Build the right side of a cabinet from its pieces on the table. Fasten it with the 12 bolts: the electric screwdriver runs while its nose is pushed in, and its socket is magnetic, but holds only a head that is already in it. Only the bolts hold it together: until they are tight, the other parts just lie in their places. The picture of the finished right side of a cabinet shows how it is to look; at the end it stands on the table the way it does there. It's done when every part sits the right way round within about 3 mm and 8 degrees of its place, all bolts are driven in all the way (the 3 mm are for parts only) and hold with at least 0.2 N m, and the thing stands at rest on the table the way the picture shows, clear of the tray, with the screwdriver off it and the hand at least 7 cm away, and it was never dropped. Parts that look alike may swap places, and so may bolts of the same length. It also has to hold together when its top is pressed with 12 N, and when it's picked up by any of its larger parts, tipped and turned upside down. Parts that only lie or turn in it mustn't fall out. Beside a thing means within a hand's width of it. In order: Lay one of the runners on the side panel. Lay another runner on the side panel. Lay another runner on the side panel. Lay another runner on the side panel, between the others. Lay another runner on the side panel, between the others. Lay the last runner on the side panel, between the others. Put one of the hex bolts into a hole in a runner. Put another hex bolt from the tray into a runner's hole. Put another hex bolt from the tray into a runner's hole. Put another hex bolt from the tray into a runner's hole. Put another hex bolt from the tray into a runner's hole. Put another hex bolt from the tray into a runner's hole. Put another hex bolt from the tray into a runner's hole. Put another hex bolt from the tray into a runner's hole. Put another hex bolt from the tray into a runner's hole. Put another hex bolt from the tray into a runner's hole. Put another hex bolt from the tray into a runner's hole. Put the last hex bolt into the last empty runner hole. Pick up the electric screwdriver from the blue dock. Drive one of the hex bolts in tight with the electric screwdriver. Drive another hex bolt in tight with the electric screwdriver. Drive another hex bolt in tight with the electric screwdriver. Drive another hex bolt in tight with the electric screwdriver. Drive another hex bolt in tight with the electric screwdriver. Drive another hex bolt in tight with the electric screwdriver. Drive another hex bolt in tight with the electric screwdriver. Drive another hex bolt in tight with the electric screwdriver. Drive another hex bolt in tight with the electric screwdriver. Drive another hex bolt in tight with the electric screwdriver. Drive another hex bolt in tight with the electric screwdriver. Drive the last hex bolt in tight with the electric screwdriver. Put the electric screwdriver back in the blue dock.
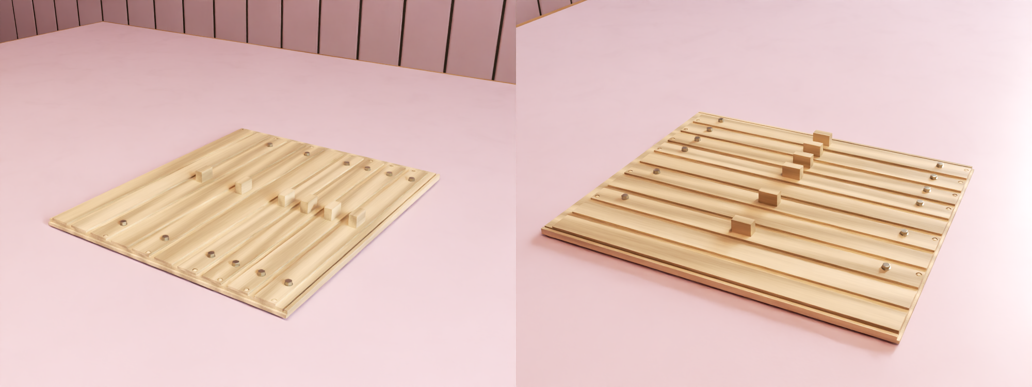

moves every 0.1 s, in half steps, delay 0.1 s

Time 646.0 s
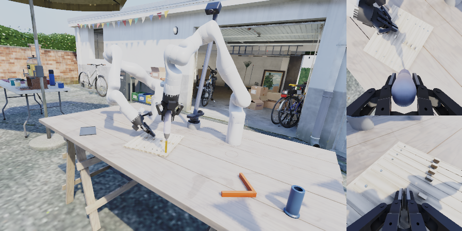C516 R477609514572570507517492402007e404492556 L498567465492594534598502518036e543460498

hold
hold
hold
hold
hold
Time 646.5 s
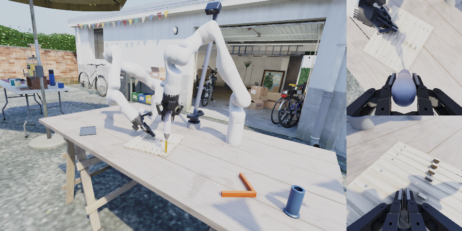C516 R477609514572570507517492402007e404492556 L498567465492594534598502518036e543460498

hold
L500502498
L500506498
L500510498
L500512500
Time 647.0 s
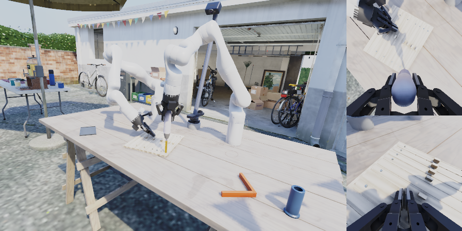C516 R477609514572570507517492402006e404492556 L498567465492594534598502518036e543460498

L500510500
L500510500
hold
L500510500
hold
